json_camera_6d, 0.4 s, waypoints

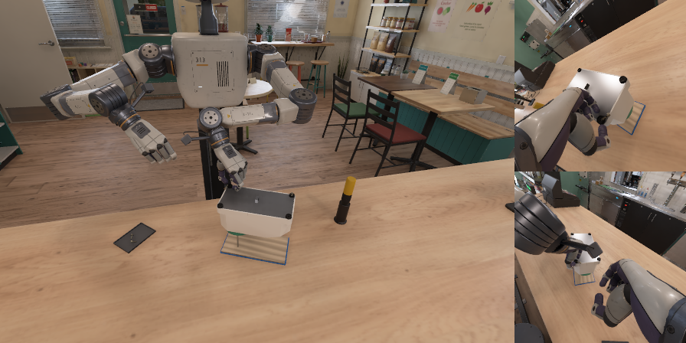R -261 -41 770, 28 61 74, 70 40 -60, 6, tips 17 32 106, 18 62 108, 7 43 75, -10 40 66, -21 39 60. L -86 51 825, -2 84 54, -72 -39 57, 15, tips 17 -26 106, 17 -68 108, 6 -43 74, -10 -41 65, -22 -40 58. Base. Camera 687, 2 -84 -55
{"right": {"position": [-0.261, -0.041, 0.770], "rotation": [0.661, -0.682, 0.312, 0.696, 0.402, -0.595], "gripper": 0.006, "thumb": [0.017, 0.032, 0.106], "index": [0.018, 0.062, 0.108], "middle": [0.007, 0.043, 0.075], "ring": [-0.010, 0.040, 0.066], "little": [-0.021, 0.039, 0.060]}, "left": {"position": [-0.086, 0.051, 0.825], "rotation": [-0.691, 0.380, -0.616, -0.723, -0.390, 0.570], "gripper": 0.015, "thumb": [0.017, -0.026, 0.106], "index": [0.017, -0.068, 0.108], "middle": [0.006, -0.043, 0.074], "ring": [-0.010, -0.041, 0.065], "little": [-0.022, -0.040, 0.058]}, "base": [0.000, 0.000, 0.000]}

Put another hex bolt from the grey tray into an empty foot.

{"right": {"position": [-0.261, -0.041, 0.770], "rotation": [0.661, -0.682, 0.312, 0.696, 0.402, -0.595], "gripper": 0.006, "thumb": [0.017, 0.032, 0.106], "index": [0.018, 0.062, 0.108], "middle": [0.007, 0.043, 0.075], "ring": [-0.010, 0.040, 0.065], "little": [-0.021, 0.039, 0.059]}, "left": {"position": [-0.095, 0.055, 0.817], "rotation": [-0.692, 0.378, -0.615, -0.721, -0.391, 0.572], "gripper": 0.014, "thumb": [0.017, -0.026, 0.106], "index": [0.017, -0.067, 0.108], "middle": [0.006, -0.044, 0.074], "ring": [-0.010, -0.040, 0.065], "little": [-0.021, -0.040, 0.059]}, "base": [0.000, 0.000, 0.000]}
